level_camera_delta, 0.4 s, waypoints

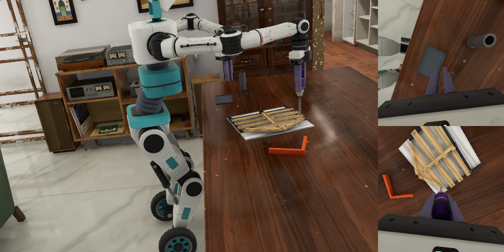R 419 492 1513, 0 100 -1, 57 1 82, 35. L 159 548 2008, 0 100 0, 85 0 53, 12. Base. Camera 663, -5 37 93, 99 13 0

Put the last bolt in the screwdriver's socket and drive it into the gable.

R498506503501500501465 L500500500 B500500500
